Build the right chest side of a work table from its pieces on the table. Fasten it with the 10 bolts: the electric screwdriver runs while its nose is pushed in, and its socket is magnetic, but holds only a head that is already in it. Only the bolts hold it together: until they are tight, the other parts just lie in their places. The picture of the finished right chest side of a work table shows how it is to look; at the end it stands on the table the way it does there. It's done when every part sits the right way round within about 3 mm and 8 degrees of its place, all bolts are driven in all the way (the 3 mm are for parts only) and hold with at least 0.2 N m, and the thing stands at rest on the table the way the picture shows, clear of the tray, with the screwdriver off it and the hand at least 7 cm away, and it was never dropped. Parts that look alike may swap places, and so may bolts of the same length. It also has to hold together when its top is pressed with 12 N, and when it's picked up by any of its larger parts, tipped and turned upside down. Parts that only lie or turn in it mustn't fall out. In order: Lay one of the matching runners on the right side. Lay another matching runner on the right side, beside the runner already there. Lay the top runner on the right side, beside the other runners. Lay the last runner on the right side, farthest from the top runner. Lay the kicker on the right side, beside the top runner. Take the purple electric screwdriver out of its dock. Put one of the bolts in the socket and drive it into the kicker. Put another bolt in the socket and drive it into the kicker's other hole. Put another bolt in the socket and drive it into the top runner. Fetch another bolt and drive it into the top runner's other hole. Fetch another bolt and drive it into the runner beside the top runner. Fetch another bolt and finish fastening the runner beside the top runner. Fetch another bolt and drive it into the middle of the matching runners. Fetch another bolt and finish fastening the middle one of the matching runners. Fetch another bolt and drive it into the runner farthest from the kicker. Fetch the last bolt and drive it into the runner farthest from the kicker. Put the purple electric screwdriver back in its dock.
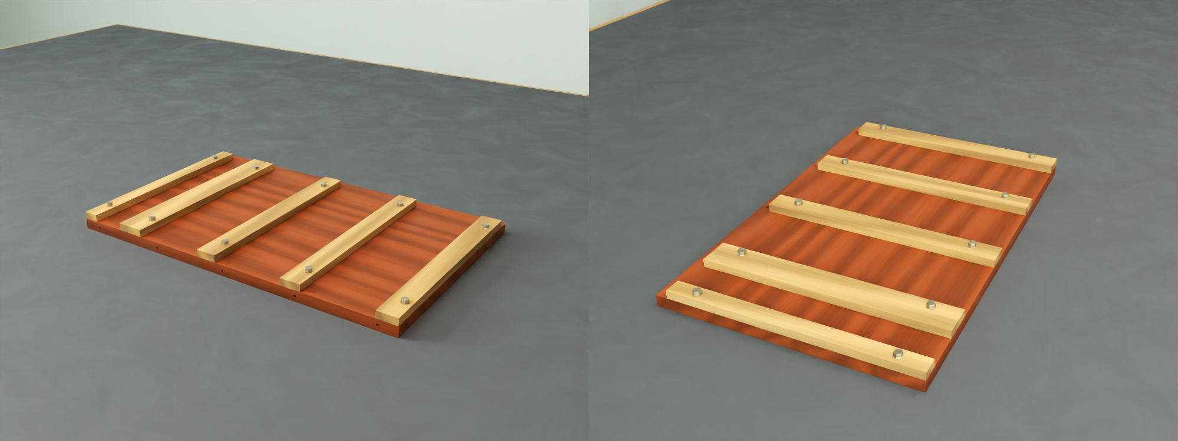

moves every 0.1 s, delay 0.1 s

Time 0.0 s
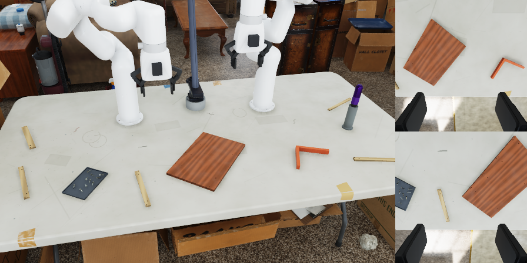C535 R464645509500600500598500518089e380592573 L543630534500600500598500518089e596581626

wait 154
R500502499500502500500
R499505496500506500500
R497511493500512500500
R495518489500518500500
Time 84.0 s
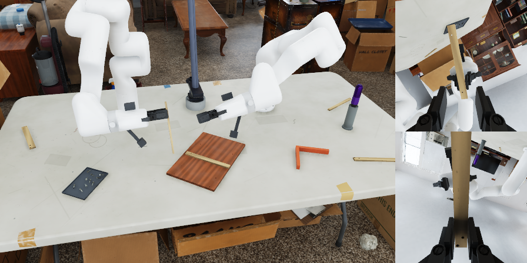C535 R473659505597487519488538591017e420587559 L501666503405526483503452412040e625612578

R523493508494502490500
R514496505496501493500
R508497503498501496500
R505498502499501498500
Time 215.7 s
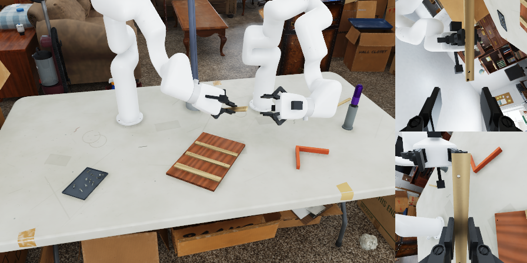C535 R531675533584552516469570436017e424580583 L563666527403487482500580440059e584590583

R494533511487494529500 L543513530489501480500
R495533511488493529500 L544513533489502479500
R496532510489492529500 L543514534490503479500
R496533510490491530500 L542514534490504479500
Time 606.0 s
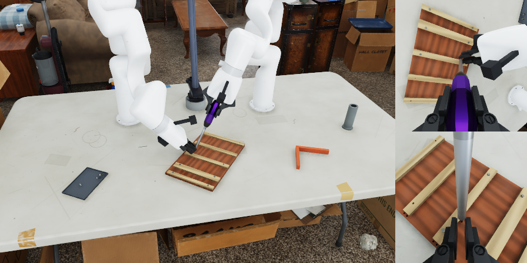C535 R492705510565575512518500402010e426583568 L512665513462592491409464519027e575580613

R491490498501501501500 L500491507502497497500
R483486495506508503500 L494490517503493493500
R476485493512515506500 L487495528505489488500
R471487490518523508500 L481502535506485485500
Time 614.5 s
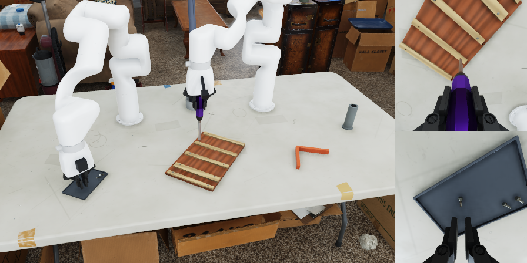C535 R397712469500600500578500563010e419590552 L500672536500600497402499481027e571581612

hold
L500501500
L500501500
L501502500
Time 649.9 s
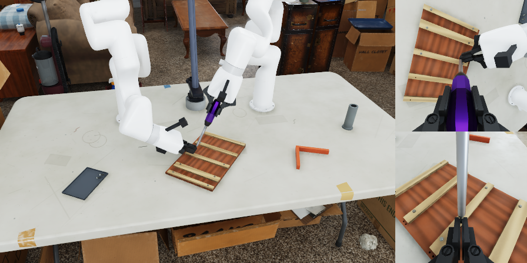C535 R493706510584552515518500402002e421587557 L513665514462592491408465519027e575580613

hold
hold
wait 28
L501501499501498500500
L501501499502495501500
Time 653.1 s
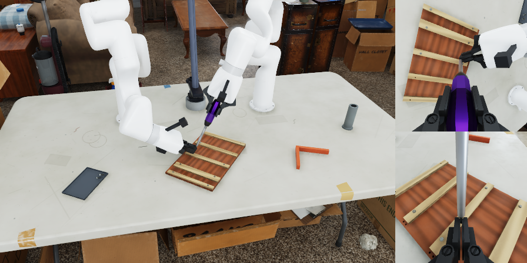C535 R493706510584552515518500402002e421587557 L513665513462592491408464518027e575580613

L501501499502493501500
L500500500502493500500
L500499500502495499500
L500500500501496500500
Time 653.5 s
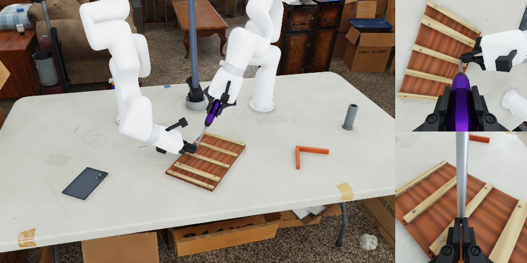C535 R493706510584552515518500402002e421587557 L513665513462592491407463508027e575580613

L500500500499501500500
L500500500497505499500
L500500500498505499500
L500500499
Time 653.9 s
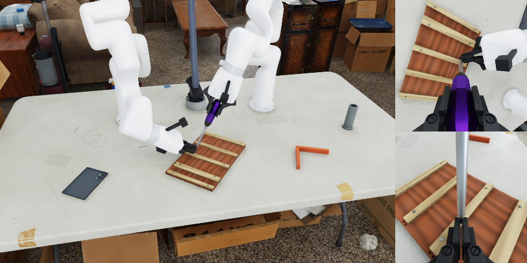C535 R493706510584552515518500402002e421587557 L513665513462592491408463512027e575580613

hold
hold
hold
hold
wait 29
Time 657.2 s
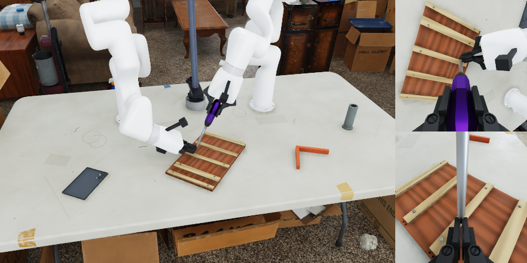C535 R493706510584552515518500402002e421587557 L513665513462592491408463512027e575580613

hold
hold
R500501500500500500504
hold
hold
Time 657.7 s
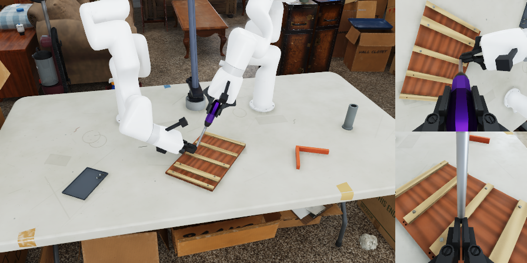C535 R493706510584552515518500402007e421588557 L513665513462592491408464512027e575580613

hold
hold
hold
R498499500 L501498501
R493495498 L504494501500499499500
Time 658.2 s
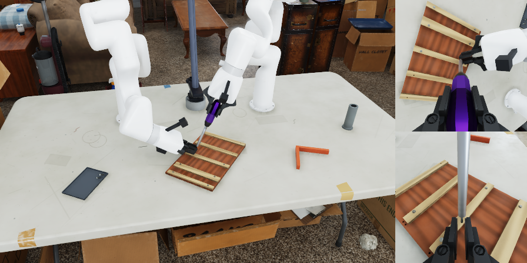C535 R493706510584552515518500402010e421587557 L513665513463592491408464512027e575580613

R486492496503502501503 L509490501501497497500
R476489494511508505503 L515492502503495494500
R469489494520514509503 L520497505504492491500
R464491491527520512496 L523500507504491488500
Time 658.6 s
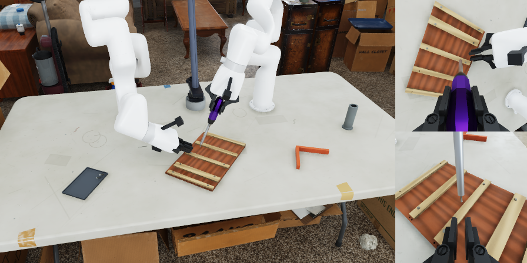C535 R486702509583554514510512401013e420585564 L518662514469595492405470506027e576580616

R464496492532524513500 L523501507504490487500
R464498490532526514500 L523504507504490488500
R463499489532527514500 L523505506504490488500
R464500488531528513500 L518507506503492490500
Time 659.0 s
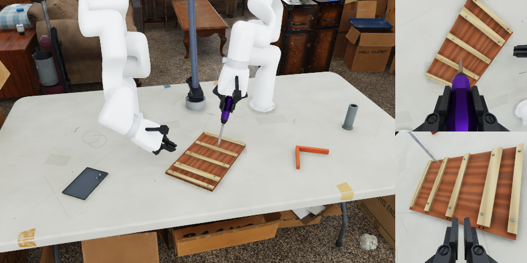C535 R470700505576564513469553421008e418583569 L528664517488599494401488490027e576580617

R464501489530528513500 L512508504502494492500
R463501488529530514500 L508509503501496495500
R463502489528531514500 L504508501501498497500
R464502490527532513500 L501506500
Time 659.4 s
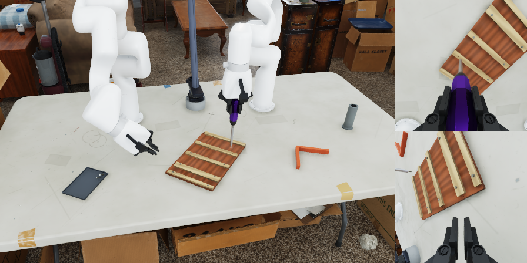C535 R454701500568572511432568472008e416583570 L533667519499600496402498482027e575580616

R463503491526533512500 L500504500500500499500
R464503490525533512500 L500501500
R465504490525534512500
R466504490523534512500
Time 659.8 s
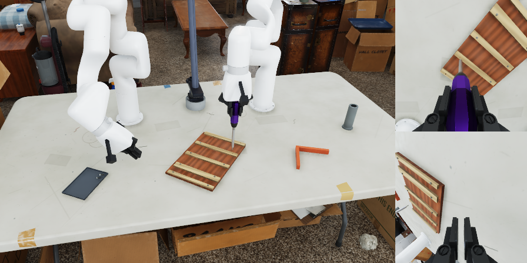C535 R439702497561579509422557527008e415583569 L533669519500600496402499481027e575580615

R465503490522535512500
R466504490521536511500
R467505490519536511500
R469506491517534510500
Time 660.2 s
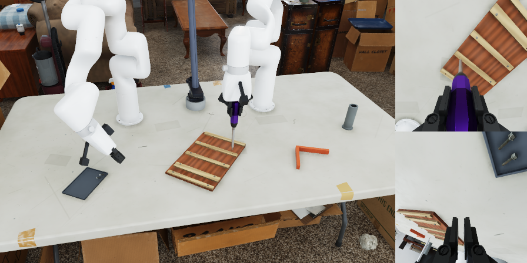C535 R422704492550586507450522584008e413584567 L533669519500600496402499481027e575580615

R474507492513528508500
R481510495509520506500
R489511497506512504500
R495510497503507502500
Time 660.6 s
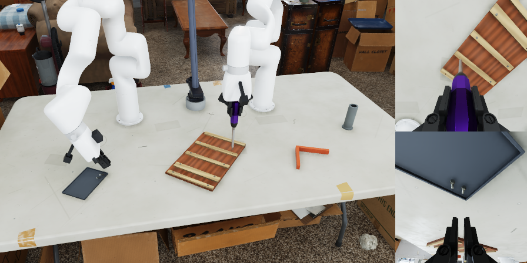C535 R412707489543590506483502598008e412585563 L533669519500600496402499481027e575580615

R498508499501503501500
R500504500
R501502501
hold
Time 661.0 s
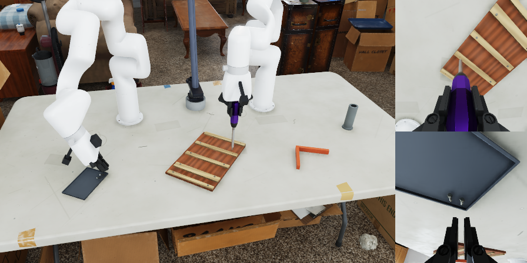C535 R411710489542590506487500599008e412586561 L533669519500600496402499481027e575580615

hold
hold
hold
hold
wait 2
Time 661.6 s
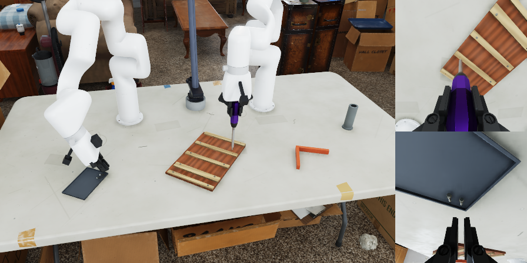C535 R412710489542591506487500599008e412586561 L533669519500600496402499481027e575580615

hold
hold
hold
hold
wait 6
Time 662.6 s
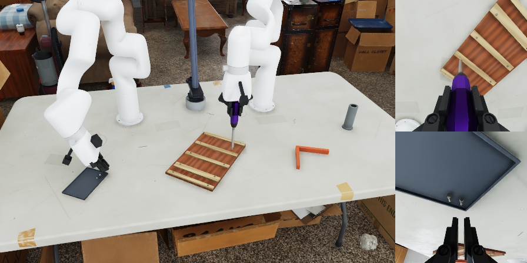C535 R412710489542591506487500599008e412586561 L533669519500600496402499481027e575580615

hold
hold
hold
hold
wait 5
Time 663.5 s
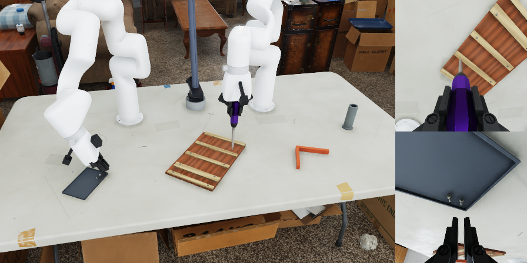C535 R412710489542591506487500599008e412586561 L533669519500600496402499481027e575580615

hold
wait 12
L500500500
L500502499
L501503499
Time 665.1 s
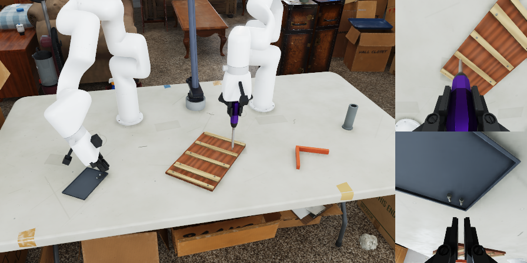C535 R412710489542591506487500599008e412586561 L533669519500600496402499481027e575580615

L501504499
L501503499
L501504500
L501503500
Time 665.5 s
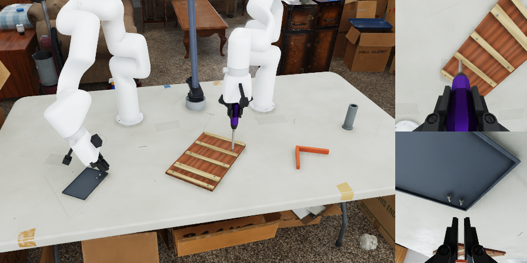C535 R412710489542591506487500599008e412586561 L533671518500600496402499481027e575580614

L501503500
L500502500
hold
L500501500
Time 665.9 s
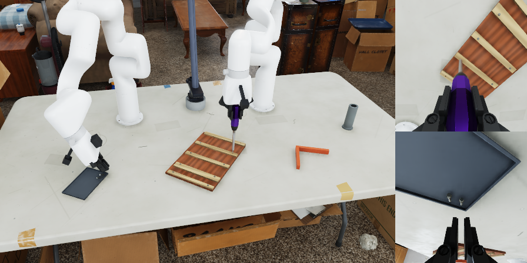C535 R412710489542591506487500599008e412586561 L534672518500600496402499481027e575580614

L500501500
L500501500
L500501500
hold
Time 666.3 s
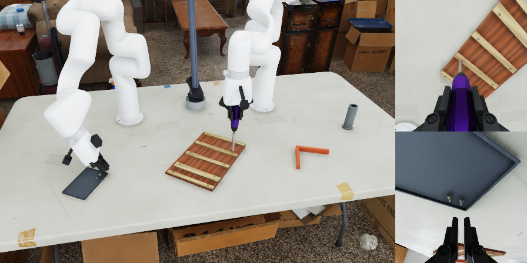C535 R412710489542591506487500599008e412586561 L534673518500600496402499481027e575580614

L500501500
hold
L500501500
L500501500
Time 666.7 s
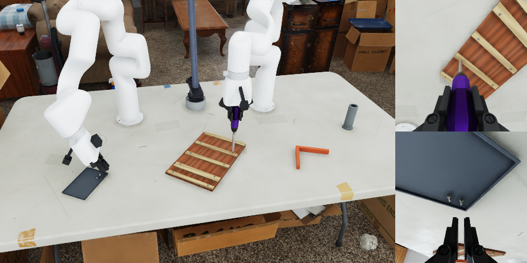C535 R412710489542591506487500599008e412586561 L534674518500600496402499481027e575580613

L500501500
L500501500
L500500500
hold
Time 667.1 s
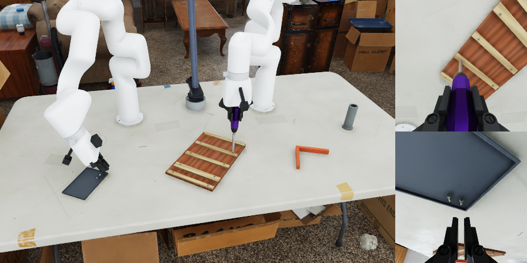C535 R412710489542591506487500599008e412586561 L534675518500600496402499481027e575580613

hold
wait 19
L500501500
L500504500
L500506500
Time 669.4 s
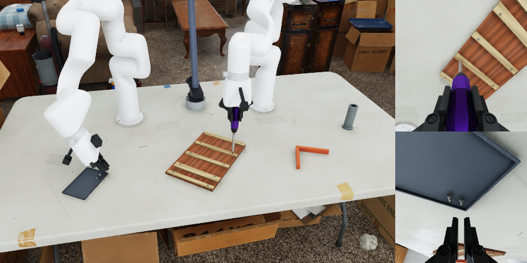C535 R412710489542591506487500599008e412586561 L534675518500600496402499481027e575580613

L500505500
L500506500
hold
L500505500
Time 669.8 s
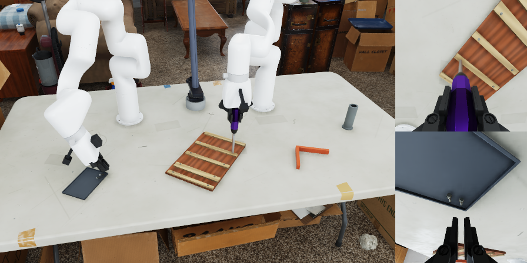C535 R412710489542591506487500599008e412586561 L534676518500600497402500481027e575580612

hold
hold
L501505501
hold
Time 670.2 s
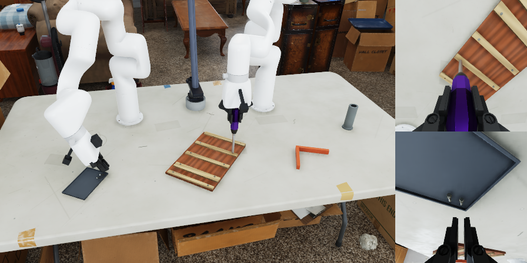C535 R412710489542591506487500599008e412586561 L534676518500600497402500481027e575580612

hold
hold
hold
L500505500
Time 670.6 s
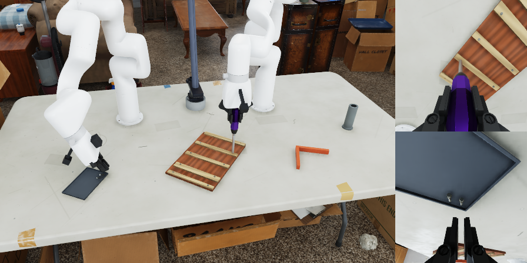C535 R412710489542591506487500599008e412586561 L534676518500600497402500481027e575580612

hold
L500505501
hold
hold
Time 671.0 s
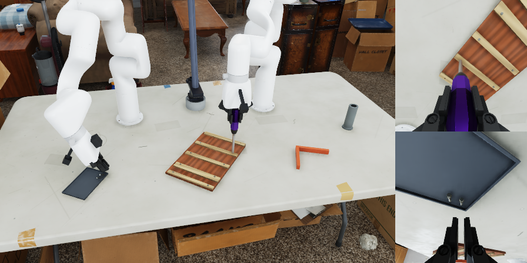C535 R412710489542591506487500599008e412586561 L534676518500600496402500481027e575580612

hold
L500505500
hold
hold
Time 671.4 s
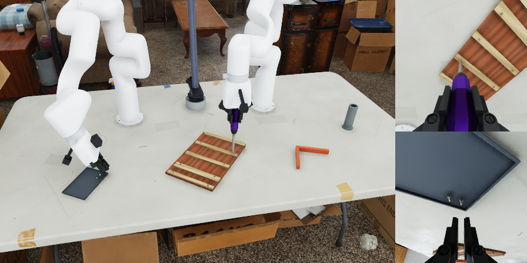C535 R412710489542591506487500599008e412586561 L534676518501600497402500481027e575580612

L501505501
hold
hold
hold
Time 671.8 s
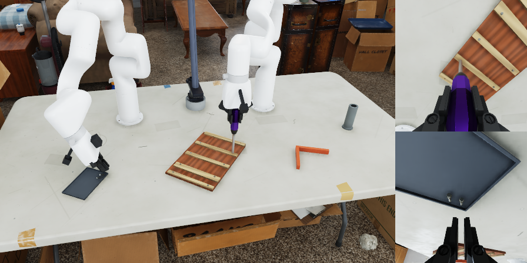C535 R412710489542591506487500599008e412586561 L534676518500600496402500481027e575580612

L500505500
hold
hold
L500505501
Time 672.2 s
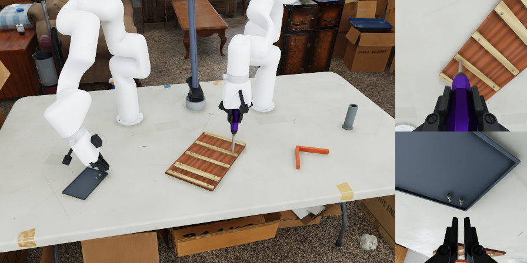C535 R412710489542591506487500599008e412586561 L534676518500600497402500481027e575580612

hold
hold
hold
hold
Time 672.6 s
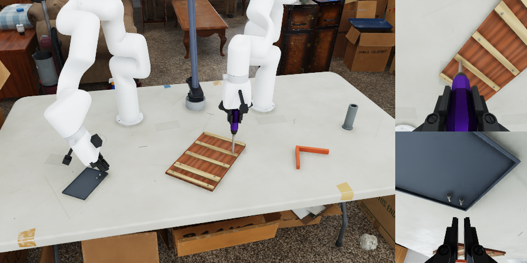C535 R412710489542591506487500599008e412586561 L534676518501600497402500481027e575580612

hold
L501505501
hold
hold
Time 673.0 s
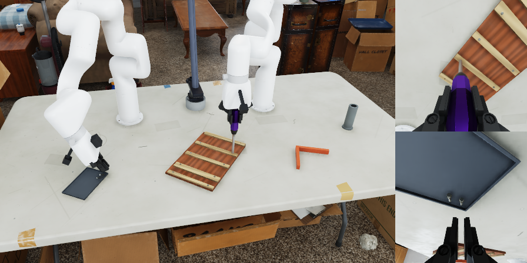C535 R412710489542591506487500599008e412586561 L534677518500600496402500481027e575580612

L500505500
hold
hold
hold
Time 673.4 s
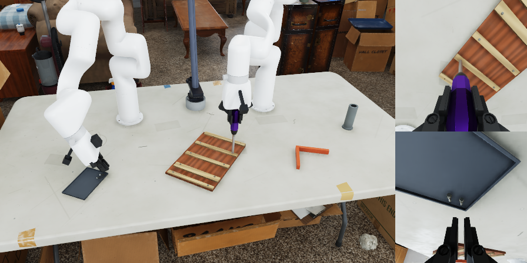C535 R412710489542591506487500599008e412586561 L534677518500600497402500481027e575580611

L500505501
hold
hold
hold
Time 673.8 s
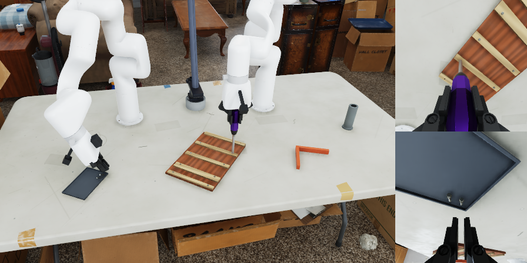C535 R412710489542591506487500599008e412586561 L534677518501600497402500481027e575580611

hold
L501505501
hold
hold
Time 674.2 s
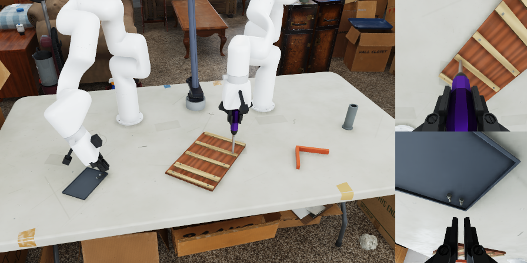C535 R412710489542591506487500599008e412586561 L534677518500600496402500481027e575580612

L500505500
hold
hold
hold
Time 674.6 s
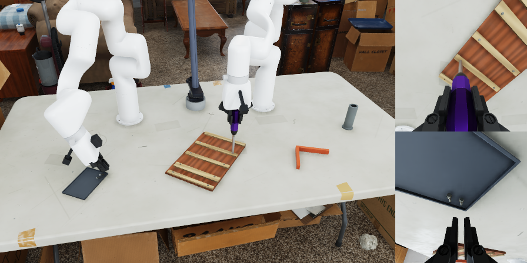C535 R412710489542591506487500599008e412586561 L534677518500600497402500481027e575580611

hold
hold
hold
hold
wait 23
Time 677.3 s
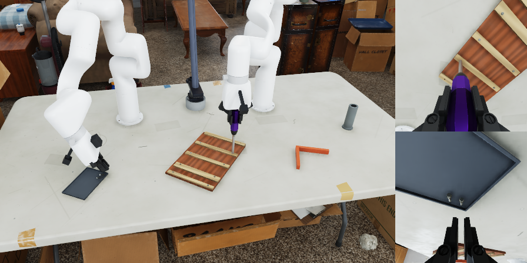C535 R412710489542591506487500599008e412586561 L534677518500600497402500481027e575580611

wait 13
R500501500
R499503499500501500500
R498506499
R497507499
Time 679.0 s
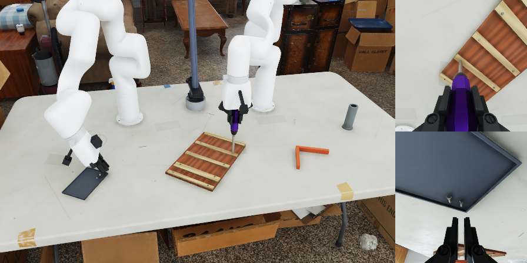C535 R411711489542591505488500599008e412586560 L534677518500600497402500481027e575580611

R498507500500501500500
R498505500
R499505501
R499504500
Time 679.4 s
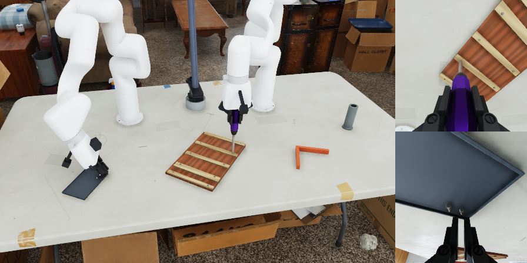C535 R410714489542590505489500599008e411587559 L534677518500600497402500481027e575580611

R500504500
R500504500
R500504500
R500504501
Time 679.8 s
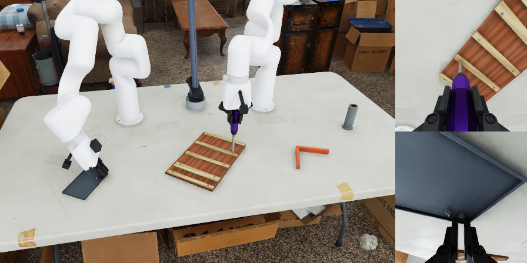C535 R410716489542591505489500599008e411588558 L534677518500600497402500481027e575580611

hold
R500503501
R500503501500500500495
hold
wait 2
